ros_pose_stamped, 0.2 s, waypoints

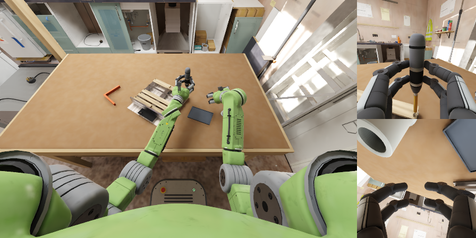R 631 -233 869, 74 0 -67, -26 92 -29, 30, tips 18 -23 131, 18 23 131, -18 23 131, -18 -23 131. L 680 -51 940, 94 -34 3, -34 -94 1, 23, tips 19 20 145, 18 -20 146, -18 -20 146, -18 20 145. Base. Head 0 58. Camera 102 -1 1433, 53 0 -85, 0 -100 0
right_pose: {position: {x: 0.6313, y: -0.2327, z: 0.8692}, orientation: {x: -0.183, y: 0.896, z: -0.081, w: 0.398}}
right_gripper: {position: 0.0304}
right_thumb: {thumb_x: 0.0183, thumb_y: -0.0235, thumb_z: 0.1309}
right_index: {index_x: 0.0184, index_y: 0.0229, index_z: 0.1308}
right_middle: {middle_x: -0.0184, middle_y: 0.0227, middle_z: 0.1308}
right_ring: {ring_x: -0.0184, ring_y: -0.0231, ring_z: 0.1308}
left_pose: {position: {x: 0.6798, y: -0.0507, z: 0.9400}, orientation: {x: 0.688, y: -0.116, z: 0.704, w: 0.129}}
left_gripper: {position: 0.0234}
left_thumb: {thumb_x: 0.0188, thumb_y: 0.0197, thumb_z: 0.1452}
left_index: {index_x: 0.0184, index_y: -0.0197, index_z: 0.1459}
left_middle: {middle_x: -0.0184, middle_y: -0.0198, middle_z: 0.1458}
left_ring: {ring_x: -0.0184, ring_y: 0.0197, ring_z: 0.1453}
base: {forward: 0.0000, left: 0.0000, turn_left: 0.000}
head: {pan: 0.000, tilt: 1.011}

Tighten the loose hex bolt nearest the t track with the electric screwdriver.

right_pose: {position: {x: 0.6311, y: -0.2327, z: 0.8694}, orientation: {x: -0.183, y: 0.896, z: -0.081, w: 0.398}}
right_index: {index_x: 0.0184, index_y: 0.0233, index_z: 0.1309}
right_middle: {middle_x: -0.0184, middle_y: 0.0225, middle_z: 0.1308}
right_ring: {ring_x: -0.0184, ring_y: -0.0232, ring_z: 0.1307}
left_pose: {position: {x: 0.6779, y: -0.0501, z: 0.9391}, orientation: {x: 0.688, y: -0.116, z: 0.705, w: 0.129}}
left_gripper: {position: 0.0086}
left_thumb: {thumb_x: 0.0190, thumb_y: -0.0100, thumb_z: 0.1294}
left_index: {index_x: 0.0194, index_y: 0.0245, index_z: 0.1178}
left_middle: {middle_x: -0.0174, middle_y: 0.0242, middle_z: 0.1187}
left_ring: {ring_x: -0.0174, ring_y: -0.0222, ring_z: 0.1215}
base: {forward: 0.0000, left: -0.0001, turn_left: 0.000}
